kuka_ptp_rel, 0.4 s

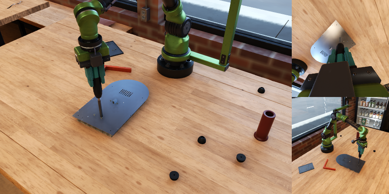R joints 3 27 -2 79 -24 87 -92, 472 -29 198, 0 0 -100, 89 -46 0, 28. Camera 968 527 720, -63 -45 -63, -58 81 0

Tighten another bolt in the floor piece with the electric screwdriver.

PTP_REL {A1 0.02, A2 0.14, A3 0.03, A4 0.39, A5 0.25, A6 -0.68, A7 0.27}
GRIP(0.4)
